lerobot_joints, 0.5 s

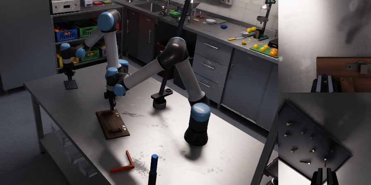R joints -56 8 131 137 95 102, 387 -697 808, -8 -3 -100, 37 -93 0, 7. L joints 51 29 101 130 90 -147, 335 -135 801, -1 1 -100, 31 95 0, 7. Camera 1267 1269 1892, -56 -67 -50, -79 62 5
{"right_j1.pos": -55.7, "right_j2.pos": 7.9, "right_j3.pos": 130.6, "right_j4.pos": 137.1, "right_j5.pos": 94.9, "right_j6.pos": 102.4, "right_grip.pos": 8, "left_j1.pos": 51.1, "left_j2.pos": 29.0, "left_j3.pos": 101.3, "left_j4.pos": 130.4, "left_j5.pos": 89.9, "left_j6.pos": -146.7, "left_grip.pos": 8}

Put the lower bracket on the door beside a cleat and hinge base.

{"right_j1.pos": -55.7, "right_j2.pos": 7.9, "right_j3.pos": 130.6, "right_j4.pos": 137.1, "right_j5.pos": 94.9, "right_j6.pos": 102.4, "right_grip.pos": 10, "left_j1.pos": 51.1, "left_j2.pos": 29.0, "left_j3.pos": 101.3, "left_j4.pos": 130.4, "left_j5.pos": 89.9, "left_j6.pos": -146.7, "left_grip.pos": 22}
